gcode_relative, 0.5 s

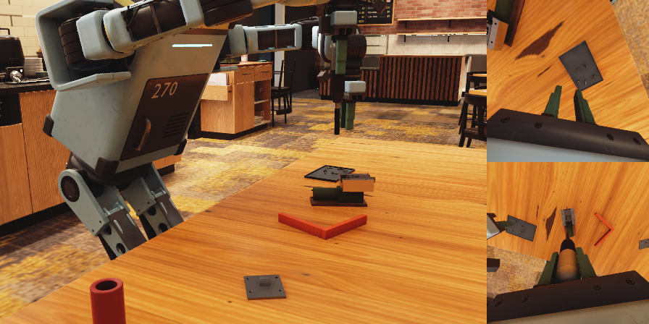R 526 51 316, 1 0 -100, 51 -86 1, 32. L 486 268 153, 0 -1 -100, -67 74 -1, 25. Base. Camera 872 -1021 369, -47 85 -24, 88 48 -1

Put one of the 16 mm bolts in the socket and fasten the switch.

T1 G91 G1 X0.0 Y0.0 Z0.0 A0.0 B0.0 C0.0 S0.0
M100 (base) 19.4 55.2 -0.1
